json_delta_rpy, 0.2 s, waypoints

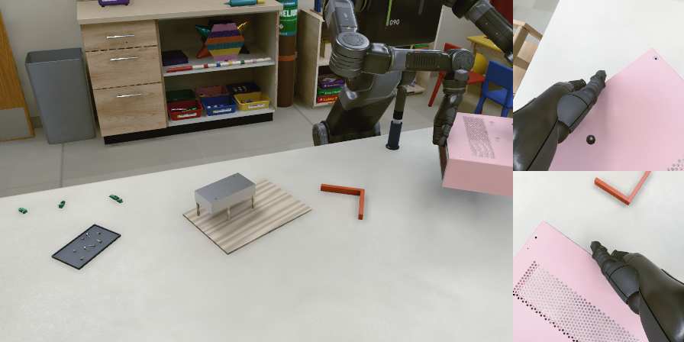R 482 -30 191, 55 45 -71, -26 -72 -65, 0, tips 63 97 79, 22 76 101, 5 73 104, -13 68 99, -32 64 86. L 568 97 181, -11 -54 -83, -62 -61 48, 0, tips 63 -96 79, 23 -75 100, 5 -73 104, -12 -68 99, -31 -64 87. Base. Camera 1405 -936 792, -81 26 -52, 30 95 0

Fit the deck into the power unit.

{"right": {"position": {"x": 27.1, "y": -17.1, "z": 3.2}, "rotation": {"roll": -0.4, "pitch": 0.7, "yaw": 8.5}, "thumb": {"thumb_x": 0.0, "thumb_y": 0.1, "thumb_z": -0.1}, "index": {"index_x": 0.2, "index_y": -2.4, "index_z": -1.0}, "middle": {"middle_x": 0.0, "middle_y": 0.2, "middle_z": 0.4}, "ring": {"ring_x": 0.0, "ring_y": 0.5, "ring_z": 0.4}, "little": {"little_x": 0.3, "little_y": -0.9, "little_z": -0.4}}, "left": {"position": {"x": 7.7, "y": -5.2, "z": 2.8}, "rotation": {"roll": 0.9, "pitch": -0.3, "yaw": 9.0}, "index": {"index_x": 0.1, "index_y": 2.0, "index_z": -0.9}, "middle": {"middle_x": 0.0, "middle_y": 0.1, "middle_z": -0.1}, "ring": {"ring_x": 0.0, "ring_y": -0.5, "ring_z": 0.4}, "little": {"little_x": 0.6, "little_y": 0.9, "little_z": -0.8}}, "base": {"forward": 0.0, "left": 0.1, "turn_left": 0.0}}
